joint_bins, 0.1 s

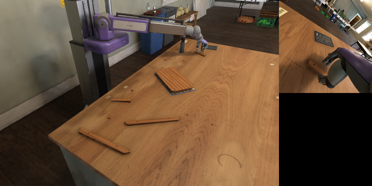R joints -37 83 268 22 -52 -38, 674 555 36, 0 0 -100, 40 92 0, 38, tips 15 21 122, 24 74 123, 6 74 122, -9 31 79, -18 32 70. Torso joints 595. Base. Camera 1126 -1067 698, -47 67 -58, 83 56 -2

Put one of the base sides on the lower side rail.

128 127 131 128 128 127 104 128 128 128 128 128 128 128 128 128 128 128 128 128 128 128 128 128 128 128
